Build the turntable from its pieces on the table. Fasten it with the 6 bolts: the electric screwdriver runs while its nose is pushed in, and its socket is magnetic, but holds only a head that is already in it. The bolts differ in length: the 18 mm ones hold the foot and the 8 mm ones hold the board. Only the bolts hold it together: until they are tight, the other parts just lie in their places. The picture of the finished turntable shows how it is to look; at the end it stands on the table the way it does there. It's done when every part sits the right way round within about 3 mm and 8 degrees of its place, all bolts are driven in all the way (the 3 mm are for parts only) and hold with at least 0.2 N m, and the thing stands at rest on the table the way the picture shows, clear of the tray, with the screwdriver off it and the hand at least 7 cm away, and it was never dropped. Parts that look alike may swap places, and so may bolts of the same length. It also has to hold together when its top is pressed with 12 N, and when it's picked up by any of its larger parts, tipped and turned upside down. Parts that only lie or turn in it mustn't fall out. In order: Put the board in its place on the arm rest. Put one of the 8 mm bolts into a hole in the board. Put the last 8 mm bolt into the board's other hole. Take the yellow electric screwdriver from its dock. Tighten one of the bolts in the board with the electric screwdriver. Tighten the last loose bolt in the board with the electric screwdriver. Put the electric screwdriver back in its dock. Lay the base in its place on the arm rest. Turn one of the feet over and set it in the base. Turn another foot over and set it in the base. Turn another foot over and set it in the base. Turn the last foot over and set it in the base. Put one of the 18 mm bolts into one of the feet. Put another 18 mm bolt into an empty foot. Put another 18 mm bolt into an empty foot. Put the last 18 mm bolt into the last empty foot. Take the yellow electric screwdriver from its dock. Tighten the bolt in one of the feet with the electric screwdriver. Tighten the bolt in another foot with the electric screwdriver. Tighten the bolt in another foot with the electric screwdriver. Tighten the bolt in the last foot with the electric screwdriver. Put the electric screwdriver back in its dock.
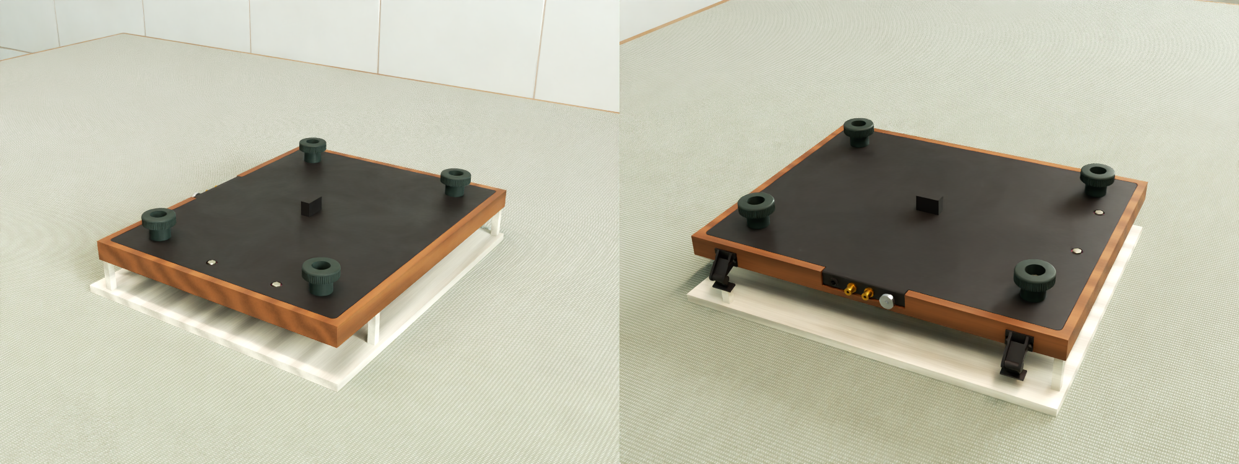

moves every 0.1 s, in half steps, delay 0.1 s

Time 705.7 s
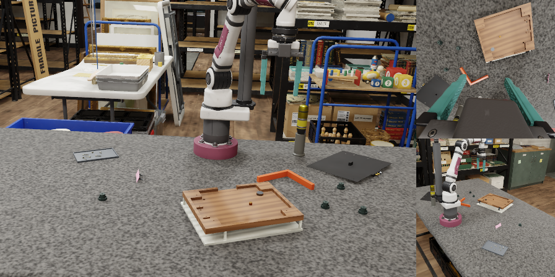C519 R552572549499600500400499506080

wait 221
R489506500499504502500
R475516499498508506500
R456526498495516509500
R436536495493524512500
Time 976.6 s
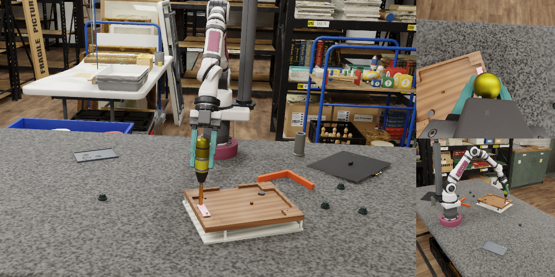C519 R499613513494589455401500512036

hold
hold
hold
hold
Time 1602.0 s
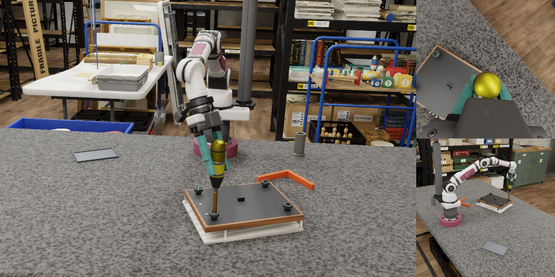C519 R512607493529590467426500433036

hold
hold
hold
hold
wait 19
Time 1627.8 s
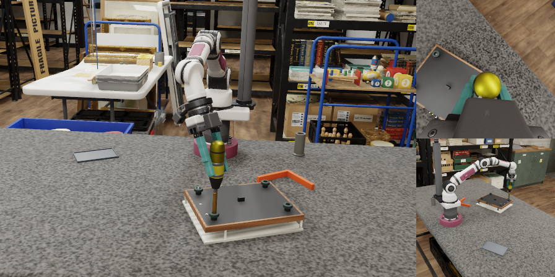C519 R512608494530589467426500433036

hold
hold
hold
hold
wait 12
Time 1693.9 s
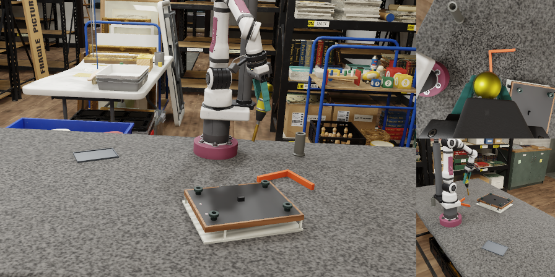C519 R553593595523597510537501407036

R543496561506472496500
R541496556506474496500
R546498560508474497500
R555498570508470497500
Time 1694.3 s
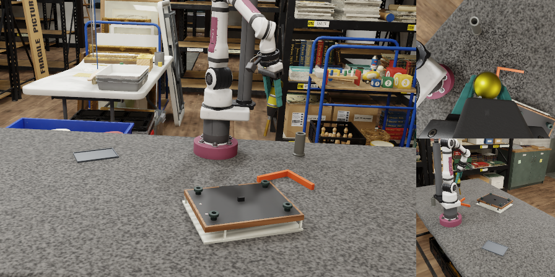C519 R563592609521596518556503417036

R561500577507466494500
R561502577507464492500
R560502578510464491500
R562502579510466491500
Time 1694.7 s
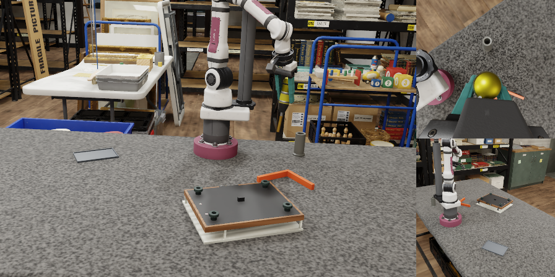C519 R575593625518595526575504434036

R562504579510466491500
R563506577511466489500
R560512572509468488500
R553520563509472488500
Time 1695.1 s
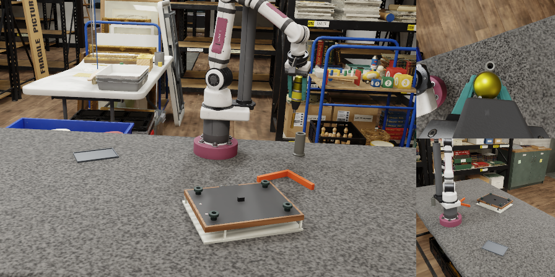C519 R588594643515592537590503456036

R536534546507482492500
R516552521504492495500
R504564506
R499568502
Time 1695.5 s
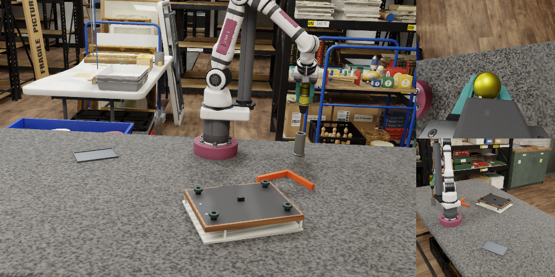C519 R595602653513589543595500470036

R497564501
R498554499
R499536497
hold
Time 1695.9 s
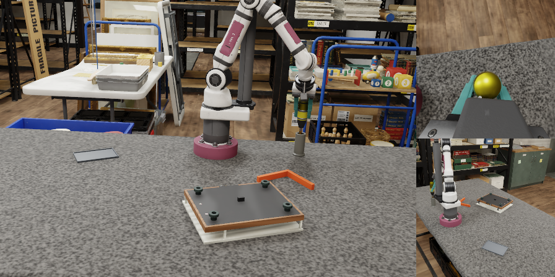C519 R595616654514589543595500470036

hold
R500498500
hold
hold
hold
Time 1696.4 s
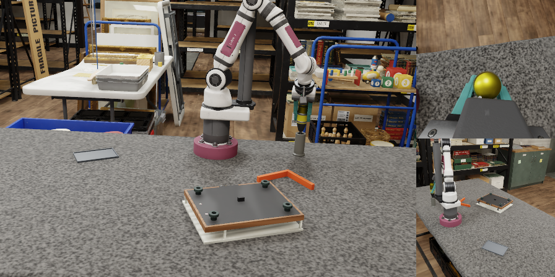C519 R595618654514589543595500470036

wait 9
R501506498
R503516497
R503520497
R501520498
R498512499
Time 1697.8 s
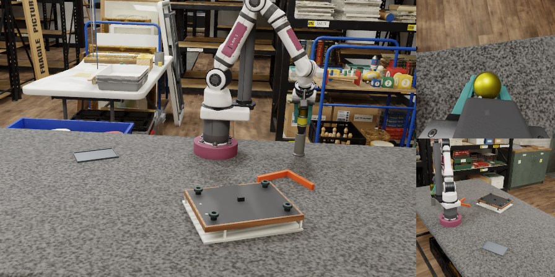C519 R596621653514589543595500470036

R500504500500500500520
hold
hold
hold
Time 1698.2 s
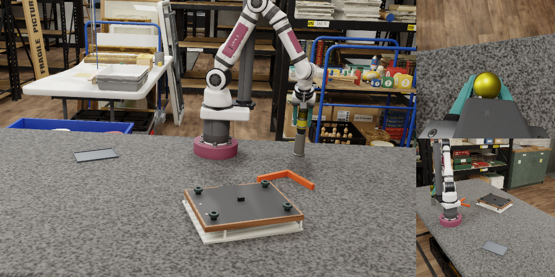C519 R596623653513589543595500470048

hold
R500486500
R498466499
R498446499
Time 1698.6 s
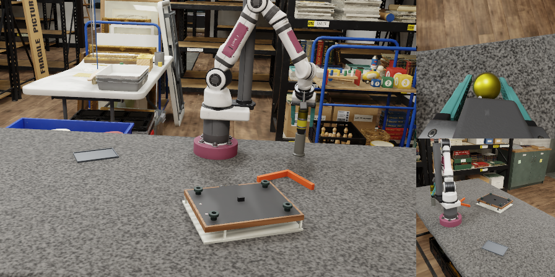C519 R596621653514589543595500470056

R500432500
R502422501
R504420501
R502432501
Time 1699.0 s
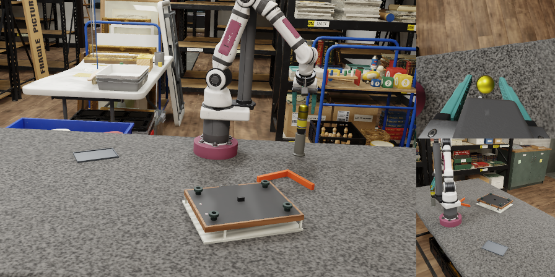C519 R596607653514589542595500469056

R500450500
R500472500
R500490500
hold
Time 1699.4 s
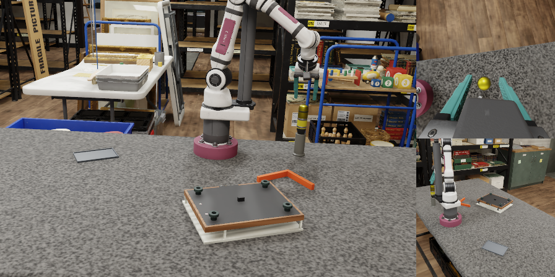C519 R596596653514589542595500469056

hold
hold
hold
hold
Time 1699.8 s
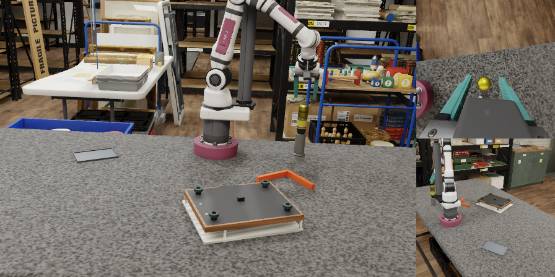C519 R596596653514589543595500470056

hold
hold
hold
hold
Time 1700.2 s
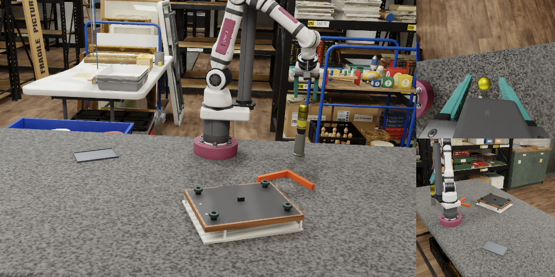C519 R596596653514589543595500470056

done
